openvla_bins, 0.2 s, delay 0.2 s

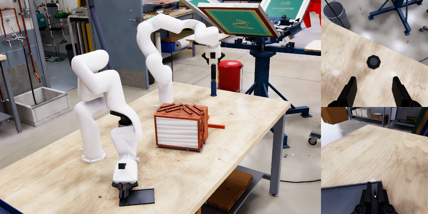R -153 366 1415, -3 78 -63, -99 4 10, 10. L 364 -314 2313, 15 60 79, 98 1 -19, 62. Camera 907, -7 -92 -39

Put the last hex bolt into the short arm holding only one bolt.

130 128 128 128 128 128 29 128 128 128 128 128 128 179
